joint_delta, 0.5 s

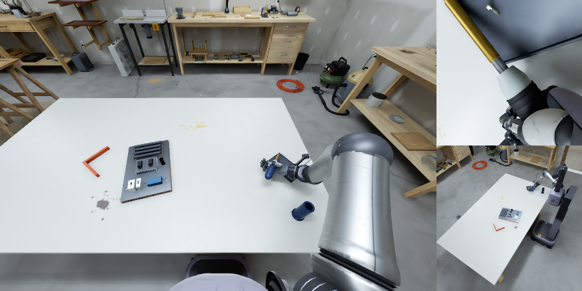R joints 109 26 -13 87 -93 66 -146, 533 -220 826, 66 74 16, -5 25 -97, 0, tips 14 55 98, 17 60 104, 4 31 101, -11 46 102. Torso joints 737. Base. Head 0 50. Camera 128 -2 1407, 65 0 -76, 0 -100 0

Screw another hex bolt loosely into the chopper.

R474537532488521541477500t502511493i499491498m500497498r501497498 B500500500
